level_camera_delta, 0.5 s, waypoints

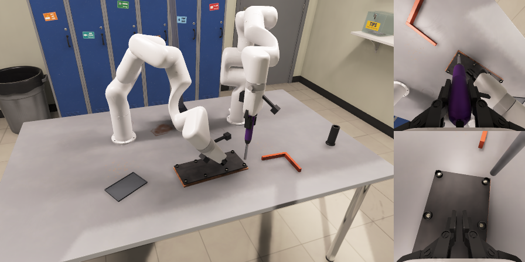R 127 772 976, 52 79 34, 55 0 -84, 10. L 233 566 976, 0 100 -1, -55 -1 -83, 30. Camera 816, 1 54 84, 100 -2 0

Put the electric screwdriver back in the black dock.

R490488498497497501540 L525487512500491500470
